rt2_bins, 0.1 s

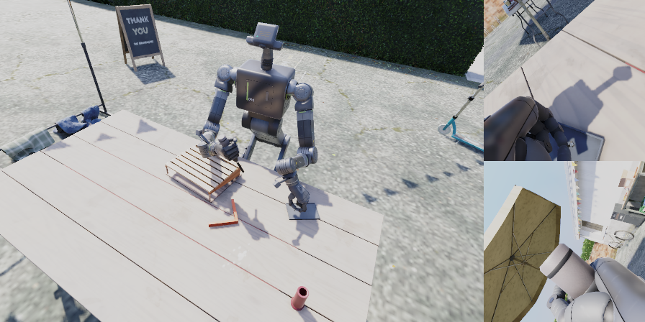R 499 90 326, -42 75 51, 90 43 10, 0, tips 35 63 103, 20 36 70, 6 34 70, -9 30 66, -21 29 65. L 492 384 33, 4 -2 -100, -22 -98 1, 0, tips 18 -41 105, 19 -54 107, 7 -44 67, -10 -42 59, -21 -40 54. Base. Camera 1292 431 948, -70 -29 -65, -42 90 5

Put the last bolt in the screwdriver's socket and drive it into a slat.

0 128 128 128 128 128 128 255 128 128 128 128 128 128 128 128 128 128 128 128 128 128 128 127 122 131 111 117 115 254 128 127 127 128 129 127 128 128 127 128 128 128 128 127 127 128 128 128
